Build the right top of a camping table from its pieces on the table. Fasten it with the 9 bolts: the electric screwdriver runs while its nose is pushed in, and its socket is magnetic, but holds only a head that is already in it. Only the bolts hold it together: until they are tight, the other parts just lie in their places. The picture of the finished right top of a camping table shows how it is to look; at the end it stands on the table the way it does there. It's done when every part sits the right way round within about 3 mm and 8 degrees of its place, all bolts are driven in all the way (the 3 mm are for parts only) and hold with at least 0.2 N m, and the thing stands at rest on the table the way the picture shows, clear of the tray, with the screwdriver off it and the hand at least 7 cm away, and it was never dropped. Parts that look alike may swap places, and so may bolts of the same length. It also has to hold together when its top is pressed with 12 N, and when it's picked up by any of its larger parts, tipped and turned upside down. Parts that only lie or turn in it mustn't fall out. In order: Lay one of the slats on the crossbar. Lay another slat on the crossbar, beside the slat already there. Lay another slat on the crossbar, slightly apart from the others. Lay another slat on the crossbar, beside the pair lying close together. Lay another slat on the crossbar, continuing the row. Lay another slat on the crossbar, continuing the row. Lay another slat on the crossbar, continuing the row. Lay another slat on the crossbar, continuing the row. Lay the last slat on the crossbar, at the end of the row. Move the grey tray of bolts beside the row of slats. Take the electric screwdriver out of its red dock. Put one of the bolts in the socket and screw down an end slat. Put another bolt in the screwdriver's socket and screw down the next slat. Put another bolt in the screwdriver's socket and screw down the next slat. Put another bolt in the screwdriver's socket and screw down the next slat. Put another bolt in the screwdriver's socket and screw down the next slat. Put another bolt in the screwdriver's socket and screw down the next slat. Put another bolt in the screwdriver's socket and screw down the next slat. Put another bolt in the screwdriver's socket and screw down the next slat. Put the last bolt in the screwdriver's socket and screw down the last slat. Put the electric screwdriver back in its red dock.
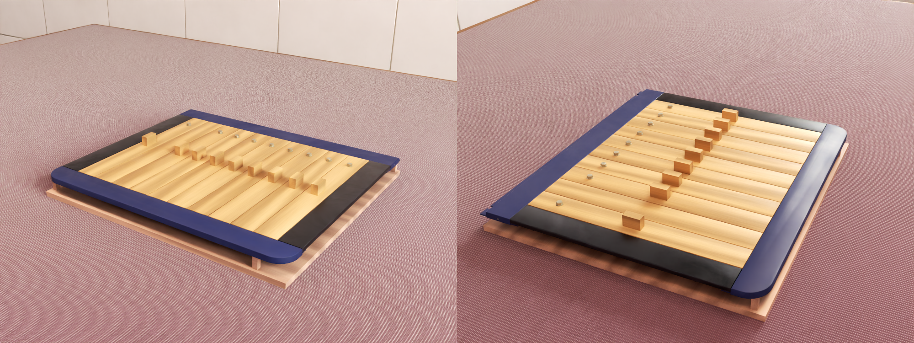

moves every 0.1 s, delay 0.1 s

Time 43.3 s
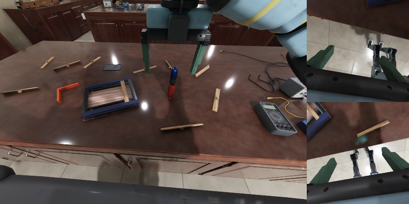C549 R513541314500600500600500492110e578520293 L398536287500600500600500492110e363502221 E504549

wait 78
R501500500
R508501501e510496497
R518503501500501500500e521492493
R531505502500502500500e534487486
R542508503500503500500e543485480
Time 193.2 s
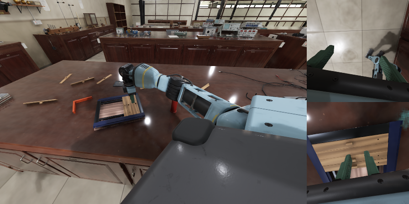C541 R466616391500600499536499407031e529563348 L390597155500600501538499593110e439498114 E451541

B481486524
hold
hold
hold
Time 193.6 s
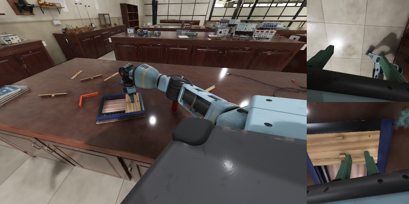C541 R465616391499600499536500407031e528563348 L390597155499600501538500593110e438498114 E451541

hold
hold
hold
hold
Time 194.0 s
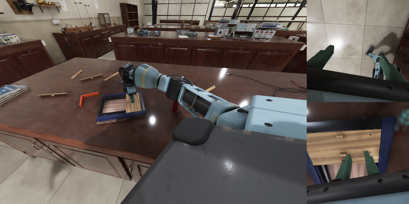C541 R466616391500600499536499407031e529563348 L390597155500600501538500593110e439498114 E451541

hold
hold
hold
hold
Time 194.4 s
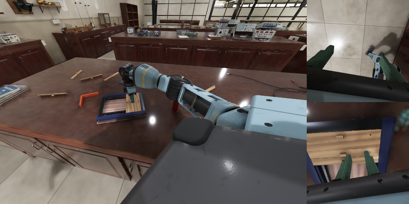C541 R466616391500600499536499407031e530563348 L390597155500600501538500593110e439498114 E451541

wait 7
R501500500
R507499502501504499500
R516497505501509498500
R529494509502516497500
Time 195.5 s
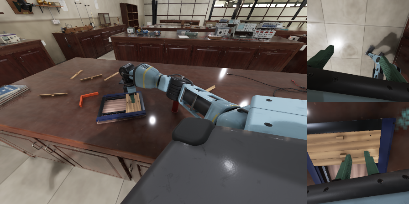C541 R467616391500600500534500406031e531563348 L390597155500600501538500593110e439498114 E451541

R541491513504522496495
R546490515505524496500
R546490515505525497500
R548490514505526497500
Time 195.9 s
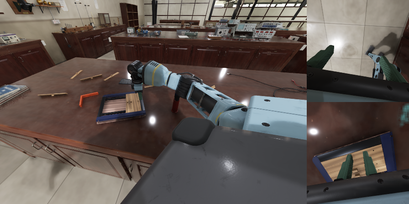C541 R483613396506600504505504400026e543562351 L390597155500600501538500593110e439498114 E451541

R549490514506526496500
R551489515507527496500
R550488516507527497500
R550487516508527498500
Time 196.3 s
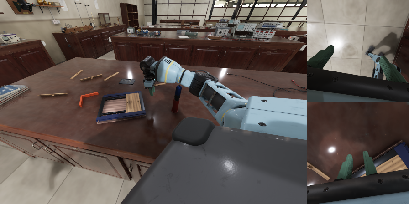C541 R504608402514599510466514407026e559560351 L390597155500600501538499593110e439498114 E451541

R550488515509526498500
R549489515509526498500
R549490516509526499500
R548490516510525499500
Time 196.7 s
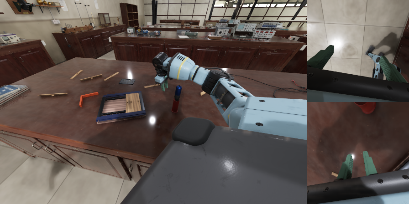C541 R526603408522596515433526431026e572557350 L390597155500600501538499593110e439498114 E451541

R548489515510524499500
R548489515511524500500
R549489515512525500500
R551488515512525500500
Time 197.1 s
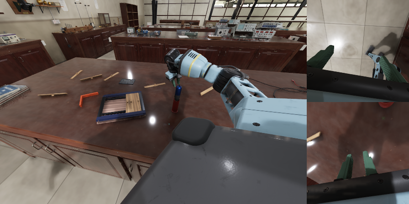C541 R548598415529593520413535465026e583554347 L390597155500600501538499593110e439498114 E451541

R551488515513525501500
R550488515514524501500
R550489516514524502500
R550489516514524502500
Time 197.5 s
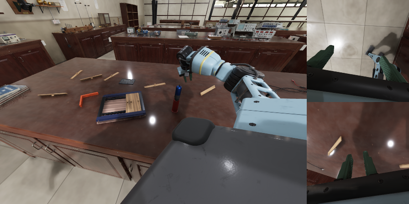C541 R570593421537589526407537507026e592551343 L390597155500600501538500593110e439498114 E451541

R550488516515523502500
R550487516516523503500
R550487516516523503500
R548488515516521503500
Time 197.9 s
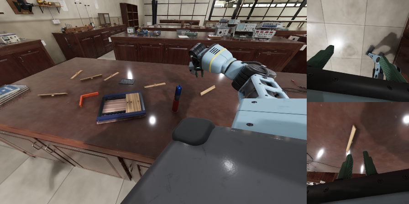C541 R592588428544584531416527547026e597548340 L390597155500600501538500593110e439498114 E451541

R545490514515520503500
R543491513515519503500
R538494511514516503500
R526498507509511502500
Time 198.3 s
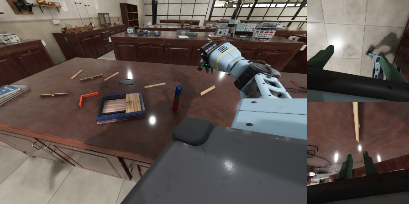C541 R612583434550579535434509575026e598547340 L390597155500600501538500593110e439498114 E451541

R513501504505505501500
R504502502502502500500
hold
hold
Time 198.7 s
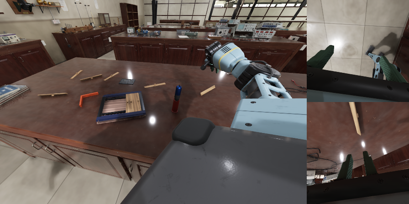C541 R620583436553577536443500582026e598547340 L390597155500600501538500593110e439498114 E451541

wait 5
R500501500 L500501500
R500505500 L500504500
R500511500e501510500 L500511500e499509502
R500517500e501519500 L500517500e500516504
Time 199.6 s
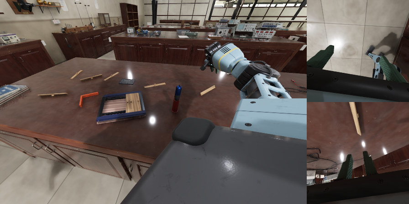C541 R620584436553577536443500582026e598547340 L390598155500600500538500593110e438498114 E451541

R500522500e501524500 L501522500e501520504
R501525500500500499500e501525500 L500525500500500500500e500522504
R500529500e501528500 L500529500e500526505
R499532500e501529500 L500532500e500528506
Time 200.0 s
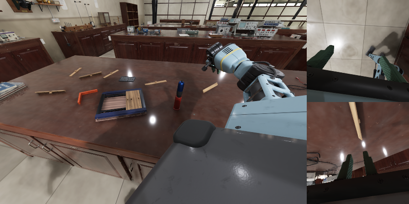C541 R622584434553576536443501582026e600548338 L392598153500600500538500593110e440497113 E451541

R500534500e502529500 L500533500e502530508
R500534501e502529500 L499534500e504532510
R500532501e502526500 L499532500e506532512
R499528500500500501500e503522500 L499529501e509529514
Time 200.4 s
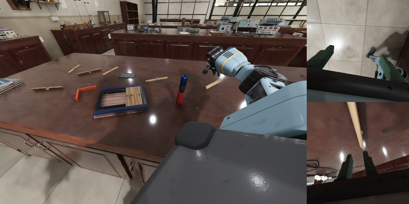C541 R624589433554576536443501582026e603550336 L394602151500600501538499593110e439498112 E451541

R499524500 L500525501e512527516
R500519500 L500520500e514523516
R500513500 L499514500e515518515
R500506500 Le514512513
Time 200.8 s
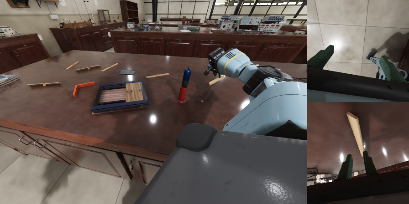C541 R626590431553577536443501582026e605548334 L396603149500600501538499593110e440497111 E451541

R500501500e502498499 L500501501500500500500e512507510
R501499499501500500500e503496498 Le511505509
Re502499499 Le510506509
Re502500499 Le511506509
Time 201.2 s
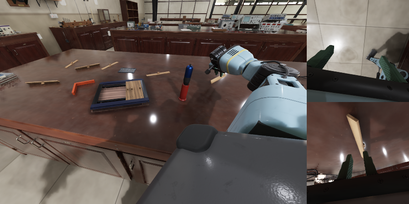C541 R627587430553577536443500582026e606545334 L397601148500600501538499593110e442496111 E451541

R500501500e501500499 Le511506509
hold
hold
hold
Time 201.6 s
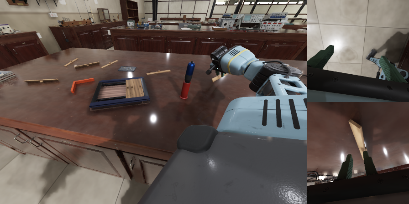C541 R628587429554577535444501583026e607544332 L398598148500600501538499593110e445493112 E451541

hold
hold
hold
hold
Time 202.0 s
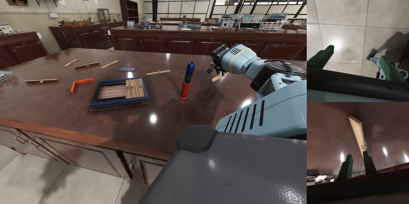C541 R628585429553577536444501583026e607543332 L398598148500600501538499593110e445493112 E451541

hold
hold
hold
hold
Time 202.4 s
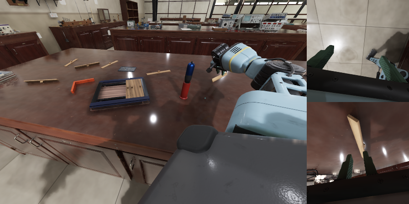C541 R628584429553576537443500582026e607543333 L398598148500600501538499593110e445493112 E451541

hold
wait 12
R501504502
R502510506
R502516508
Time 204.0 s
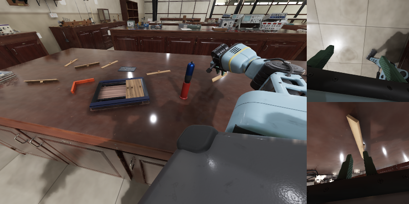C541 R628585430553576537443500582026e607543333 L398598148500600501538499593110e444493112 E451541

R503519509
R503514505
R503507500
R504501495
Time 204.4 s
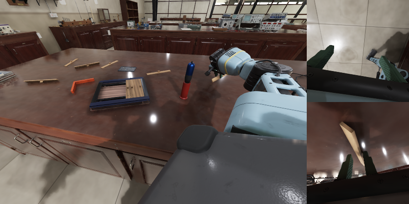C541 R629592433553577537443500582026e603545336 L398598148500600501538499593110e444493112 E451541

R506497491
R508497489
R508498490
R506497493
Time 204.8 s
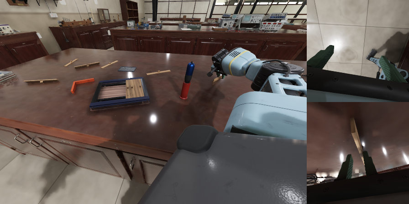C541 R632591429553576537443500582026e607543333 L398598148500600501538499593110e444493112 E451541

R506494495e507502494
R507492502 Le500500500
R511491511 L500500500
R512493515
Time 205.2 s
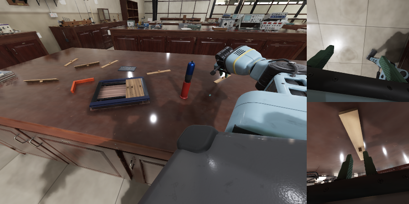C541 R635588429553577537443500582026e609543331 L398598148500600501538499593110e445493112 E451541

R510496513500499500500
R506497508
hold
hold
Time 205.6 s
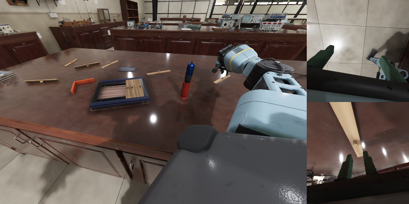C541 R639586433552577537442500582026e603544336 L398598148500600501538499593110e444493112 E451541

hold
hold
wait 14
R501504500
R501509500
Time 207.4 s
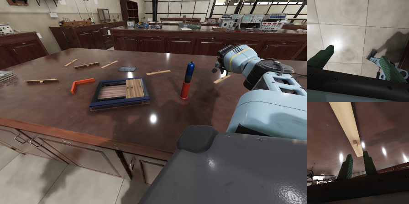C541 R639586433553577537442500582026e603544336 L398598148500600501538499593110e444493112 E451541

R500513500500501500500
R499516499
R500513499
R501508500
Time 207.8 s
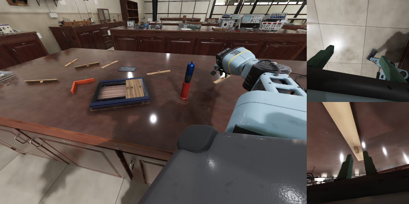C541 R639592433553577537443500582026e602545336 L398598148500600501538499593110e444493112 E451541

R500504500
hold
hold
R501500500500500500474
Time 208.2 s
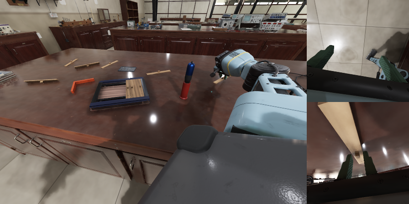C541 R639594433553577537443500582026e602545336 L398598148500600501538499593110e444493112 E451541

hold
hold
hold
R500500500
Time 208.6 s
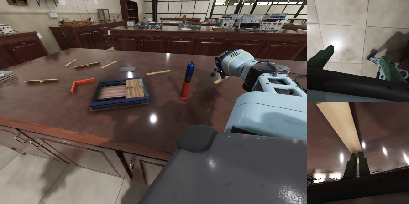C541 R639594433553577537443500582007e602545336 L398598148500600501538499593110e444493112 E451541

hold
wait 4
R499499500
R499494500
R500488500
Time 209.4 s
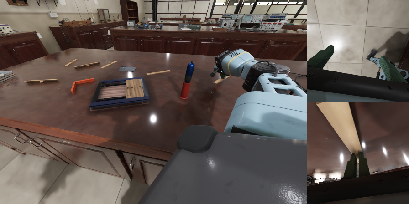C541 R639594433553577537443500582007e602545336 L398598148500600501538499593110e444493112 E451541

R501485499
R500487500
R500492500
hold
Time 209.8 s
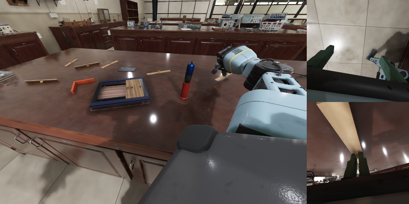C541 R639588433553577537443500582007e603544336 L398598148500600501538499593110e444493112 E451541

hold
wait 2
R500497500 L500497500
R500492500e500489500 L500491500e500492499
R500485500e499480500 L500485500e500485498
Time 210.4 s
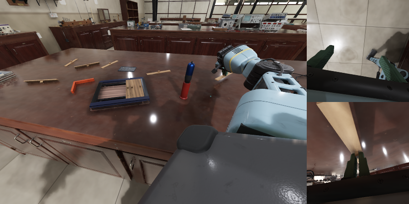C541 R639587433553577537443500582007e603544336 L398597148500600501538499593110e445493112 E451541

R499479500e499474500 L500480500e499480497
R500475500e498471500 L500476500e500478496
R501471500500500501500e498467500 L500471500e501474495
R500468500e498464500 L500468500e500471494
